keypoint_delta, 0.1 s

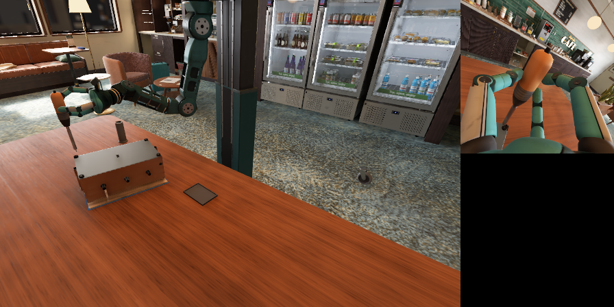R -585 293 832, -84 3 -54, -54 0 84, 31, tips 0 -35 152, 15 9 148, -16 9 149. Base. Camera 616, 0 50 87, 100 -1 0

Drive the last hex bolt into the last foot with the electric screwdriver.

R489513505488495517506497493t500534484i491482491m506481493 B500500500
